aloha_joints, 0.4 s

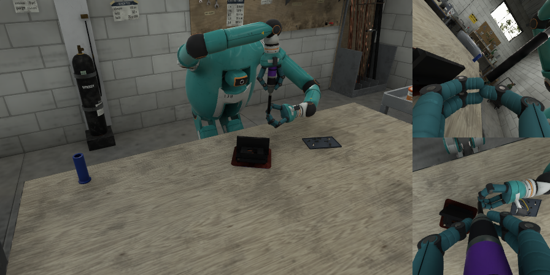R joints 127 45 -71 98 109 -94 5, 442 0 274, 1 5 -100, 21 98 5, 22, tips 0 -21 145, 12 17 146, -12 20 145. L joints 49 49 -39 103 -37 43 -133, 439 -3 130, -3 -100 3, -68 4 73, 0, tips 0 6 129, 12 -5 130, -12 -4 129. Torso joints 408. Base. Camera 1411 -722 664, -81 35 -47, 41 91 -3
[0.849, 0.853, -0.676, 1.798, -0.644, 0.751, -2.325, 0.00, 0.000, 0.006, 0.129, 0.012, -0.005, 0.130, -0.012, -0.004, 0.129, 2.210, 0.791, -1.243, 1.718, 1.906, -1.644, 0.088, 0.17, 0.000, -0.021, 0.145, 0.012, 0.017, 0.146, -0.012, 0.020, 0.145, 0.408, 0.000, 0.000, 0.000]

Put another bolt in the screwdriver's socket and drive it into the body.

[0.844, 0.856, -0.676, 1.808, -0.646, 0.747, -2.324, 0.00, 0.000, 0.004, 0.128, 0.012, -0.003, 0.129, -0.012, -0.004, 0.129, 2.210, 0.791, -1.243, 1.718, 1.906, -1.644, 0.088, 0.06, 0.000, 0.009, 0.129, 0.012, -0.003, 0.137, -0.012, -0.005, 0.133, 0.408, 0.000, 0.000, 0.000]
